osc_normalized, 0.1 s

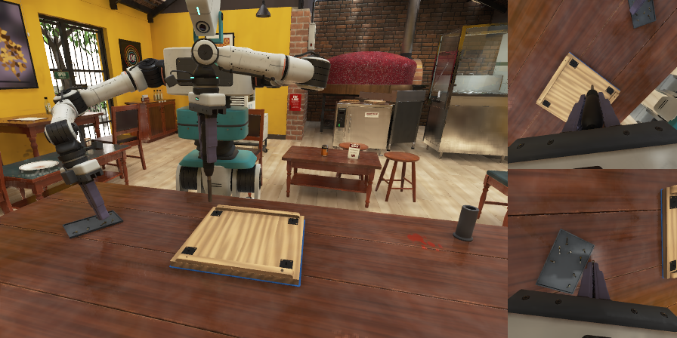R 473 -239 47, -2 29 -96, 39 89 26, 2. L 459 91 238, 0 0 -100, -77 -64 0, 30. Base. Camera 1166 294 440, -94 -11 -31, -11 99 1

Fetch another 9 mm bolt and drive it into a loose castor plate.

[0.001, 0.138, 0.014, 0.109, 0.085, -0.099, 1.00, 0.000, 0.000, 0.000, 0.000, 0.000, 0.000, 0.99, 0.000, 0.000, 0.000]
